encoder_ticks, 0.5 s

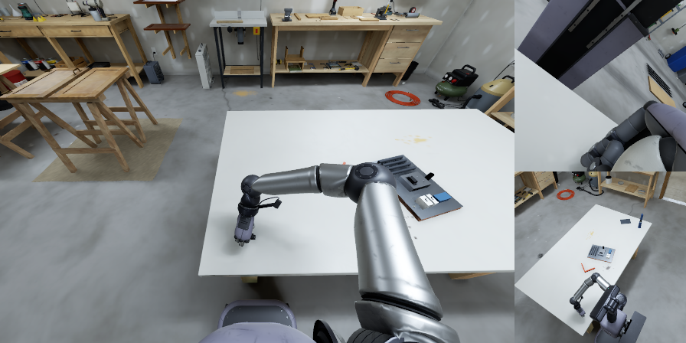R joints 94 19 60 96 -47 -66 -106, 342 32 802, 0 0 -100, -95 32 0, 0, tips 18 37 67, 15 39 104, 5 37 62, -8 34 55. Torso joints 741. Base. Head 0 50. Camera 128 -1 1410, 65 0 -76, 0 -100 0
3118,2268,2736,3135,1510,1299,846,0,18,37,67,15,39,104,5,37,62,-8,34,55,741,0,0,2048,2047,2612

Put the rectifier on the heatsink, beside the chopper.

3123,2178,2765,3023,1519,1153,708,0,18,37,67,15,39,105,5,37,62,-8,34,55,741,0,0,2048,2048,2612
